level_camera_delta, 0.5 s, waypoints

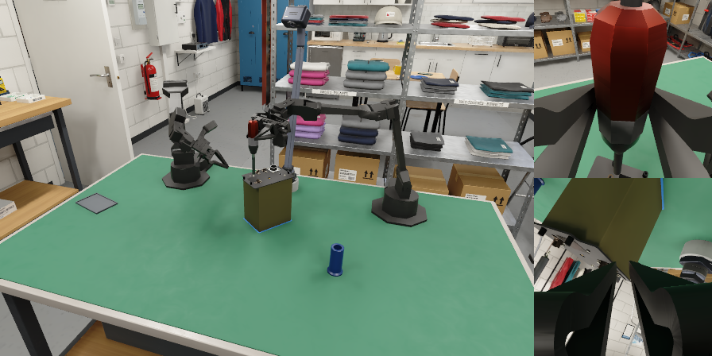R -148 536 1156, 83 55 -6, -25 46 85, 9. L -44 396 1071, -63 29 -72, -75 0 66, 33. Camera 1507, 0 45 89, 100 0 0

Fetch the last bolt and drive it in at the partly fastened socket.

R449507506458462538500 L503505498499500500490
